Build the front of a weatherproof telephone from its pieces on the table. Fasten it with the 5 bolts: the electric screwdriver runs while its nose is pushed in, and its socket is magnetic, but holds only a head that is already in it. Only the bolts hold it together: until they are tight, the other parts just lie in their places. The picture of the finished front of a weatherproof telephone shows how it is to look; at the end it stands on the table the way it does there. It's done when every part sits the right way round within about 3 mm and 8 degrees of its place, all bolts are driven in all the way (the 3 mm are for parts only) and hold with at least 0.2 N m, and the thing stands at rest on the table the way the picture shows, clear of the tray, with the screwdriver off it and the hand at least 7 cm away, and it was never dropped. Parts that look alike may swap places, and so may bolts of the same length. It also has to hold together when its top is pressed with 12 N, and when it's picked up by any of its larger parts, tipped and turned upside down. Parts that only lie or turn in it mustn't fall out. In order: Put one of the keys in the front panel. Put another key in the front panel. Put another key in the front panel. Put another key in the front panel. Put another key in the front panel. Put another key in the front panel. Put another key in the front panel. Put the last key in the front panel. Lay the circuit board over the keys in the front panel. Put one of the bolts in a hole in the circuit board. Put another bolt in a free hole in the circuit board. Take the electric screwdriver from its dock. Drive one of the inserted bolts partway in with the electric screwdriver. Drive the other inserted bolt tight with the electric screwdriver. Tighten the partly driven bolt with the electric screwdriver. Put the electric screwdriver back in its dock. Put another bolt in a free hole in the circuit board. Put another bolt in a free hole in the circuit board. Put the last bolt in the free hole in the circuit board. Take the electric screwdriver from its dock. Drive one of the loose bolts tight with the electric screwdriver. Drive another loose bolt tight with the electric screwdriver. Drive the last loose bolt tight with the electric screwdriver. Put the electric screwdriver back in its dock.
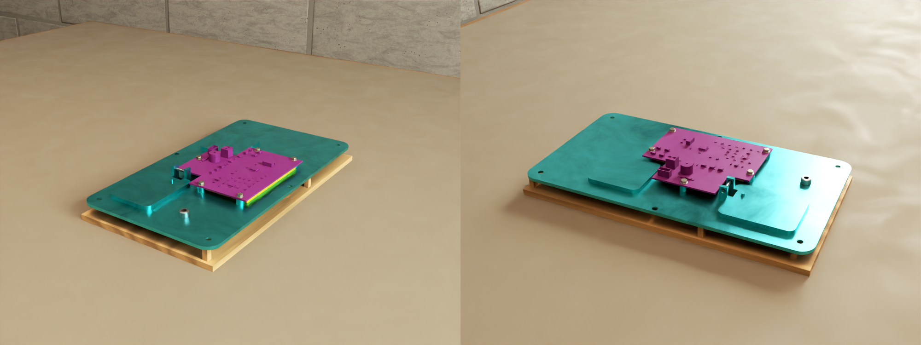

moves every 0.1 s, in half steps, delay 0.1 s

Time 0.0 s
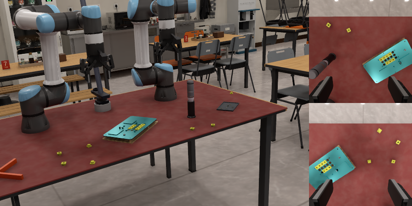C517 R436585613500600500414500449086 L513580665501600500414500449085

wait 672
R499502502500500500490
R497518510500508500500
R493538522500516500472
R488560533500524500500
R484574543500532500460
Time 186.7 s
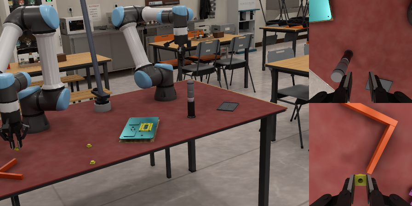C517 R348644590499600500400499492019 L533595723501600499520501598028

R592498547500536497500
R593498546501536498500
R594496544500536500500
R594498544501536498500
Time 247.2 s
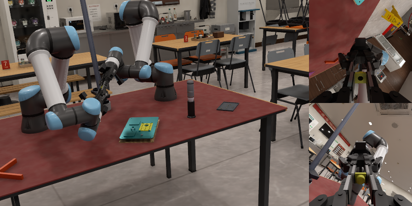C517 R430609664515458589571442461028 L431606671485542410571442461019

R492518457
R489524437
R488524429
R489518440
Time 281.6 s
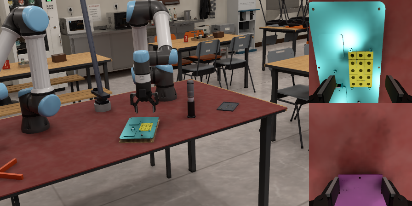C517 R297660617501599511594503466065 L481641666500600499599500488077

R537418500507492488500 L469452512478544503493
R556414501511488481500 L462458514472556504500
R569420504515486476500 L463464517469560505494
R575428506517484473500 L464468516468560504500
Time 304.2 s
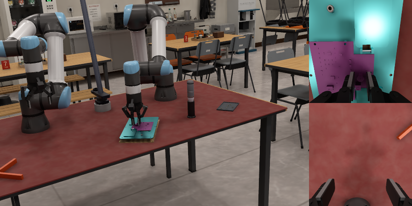C517 R365612624499600500414499449081 L468654663500600500401500511024

hold
L500494500
L500486500
L500476500
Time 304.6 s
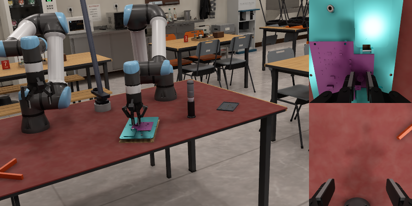C517 R365612624499600500414499449081 L468653663500600500401500511018

L500472500
L500474500
L500482500
L500492500
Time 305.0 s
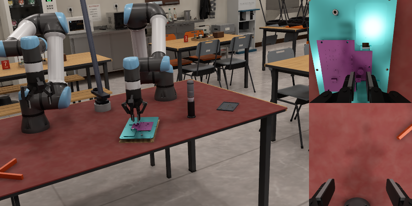C517 R365612624499600500414499449081 L468648663500600500401500511018

hold
hold
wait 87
L503490502
L507470508
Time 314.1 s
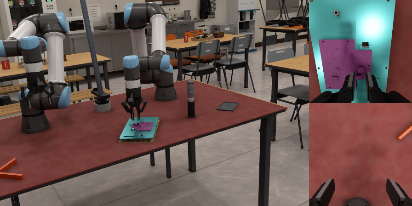C517 R365612624499600500414499449081 L468647663500600501401500511018

L516464526498498499500
L534478559498496499500
L547496584500496500503
L552504592500496500500
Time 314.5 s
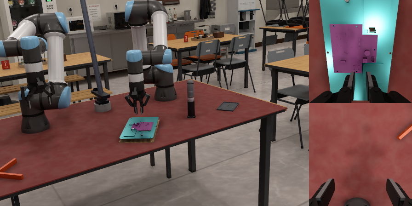C517 R365612624499600500414499449081 L474641672501600499400501509019

L554506596500496500494
L556506596500496500500
L559506588501496498500
L568504587501496498500
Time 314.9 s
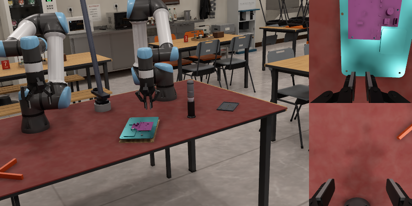C517 R365612624499600500414500449081 L486643692500600498400500507016

L573504580501496498500
L578502572501496498500
L583502566503496500500
L588502562503496500503
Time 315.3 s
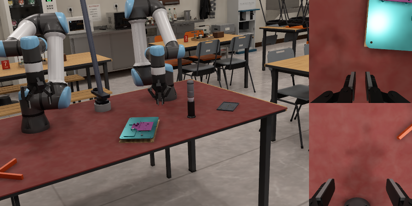C517 R365612624499600500414499449081 L502643709500600498400500503016

L594502558501496498503
L593500556502496497496
L593500556502496497500
L594498554501496498500
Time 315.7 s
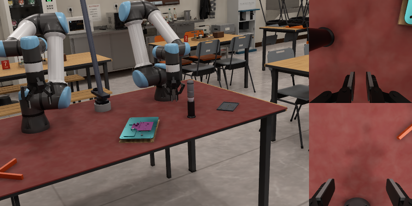C517 R365612624499600500414499449081 L522644722500600498400500500014

L595500552501496498500
L597502556501496498500
L598502552501494498500
L599502545
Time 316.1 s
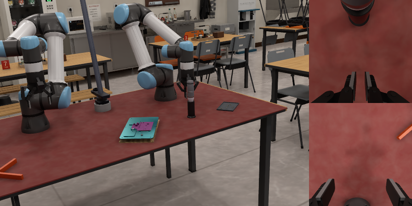C517 R365612624499600500414499449081 L543644734500600498400500497014

L602506537502496497503
L605510532501496496503
L603514526500496497494
L604516517501496498500
